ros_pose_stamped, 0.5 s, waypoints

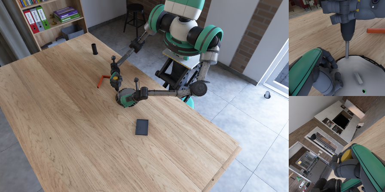R 559 -33 959, -11 99 10, 99 10 9, 0, tips 35 64 103, 20 38 68, 6 37 67, -9 32 62, -22 32 60. L 556 -42 778, -20 -46 -87, -91 41 0, 3, tips 18 -34 106, 18 -61 108, 6 -43 74, -10 -40 66, -22 -39 60. Base. Camera 1036 639 1774, -46 -47 -75, -72 69 1
right_pose: {position: {x: 0.5586, y: -0.0333, z: 0.9589}, orientation: {x: -0.425, y: -0.521, z: -0.520, w: 0.527}}
right_gripper: {position: 0.0000}
right_thumb: {thumb_x: 0.0351, thumb_y: 0.0637, thumb_z: 0.1028}
right_index: {index_x: 0.0200, index_y: 0.0377, index_z: 0.0677}
right_middle: {middle_x: 0.0056, middle_y: 0.0365, middle_z: 0.0674}
right_ring: {ring_x: -0.0092, ring_y: 0.0325, ring_z: 0.0624}
right_little: {little_x: -0.0220, little_y: 0.0316, little_z: 0.0597}
left_pose: {position: {x: 0.5556, y: -0.0419, z: 0.7776}, orientation: {x: 0.523, y: -0.812, z: 0.141, w: 0.216}}
left_gripper: {position: 0.0029}
left_thumb: {thumb_x: 0.0178, thumb_y: -0.0339, thumb_z: 0.1063}
left_index: {index_x: 0.0183, index_y: -0.0605, index_z: 0.1080}
left_middle: {middle_x: 0.0061, middle_y: -0.0430, middle_z: 0.0740}
left_ring: {ring_x: -0.0104, ring_y: -0.0403, ring_z: 0.0658}
left_little: {little_x: -0.0216, little_y: -0.0387, little_z: 0.0600}
base: {forward: 0.0000, left: 0.0000, turn_left: 0.000}

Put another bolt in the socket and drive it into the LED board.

right_pose: {position: {x: 0.5590, y: -0.0338, z: 0.9552}, orientation: {x: -0.423, y: -0.516, z: -0.522, w: 0.531}}
right_thumb: {thumb_x: 0.0344, thumb_y: 0.0651, thumb_z: 0.1020}
right_index: {index_x: 0.0202, index_y: 0.0446, index_z: 0.0566}
right_middle: {middle_x: 0.0053, middle_y: 0.0443, middle_z: 0.0596}
right_ring: {ring_x: -0.0109, ring_y: 0.0435, ring_z: 0.0546}
right_little: {little_x: -0.0209, little_y: 0.0425, little_z: 0.0489}
left_pose: {position: {x: 0.5565, y: -0.0426, z: 0.7771}, orientation: {x: 0.523, y: -0.812, z: 0.141, w: 0.216}}
left_gripper: {position: 0.0025}
left_thumb: {thumb_x: 0.0179, thumb_y: -0.0340, thumb_z: 0.1063}
left_index: {index_x: 0.0182, index_y: -0.0606, index_z: 0.1081}
left_middle: {middle_x: 0.0058, middle_y: -0.0434, middle_z: 0.0739}
left_ring: {ring_x: -0.0104, ring_y: -0.0402, ring_z: 0.0658}
left_little: {little_x: -0.0215, little_y: -0.0387, little_z: 0.0599}
base: {forward: 0.0000, left: 0.0003, turn_left: 0.000}
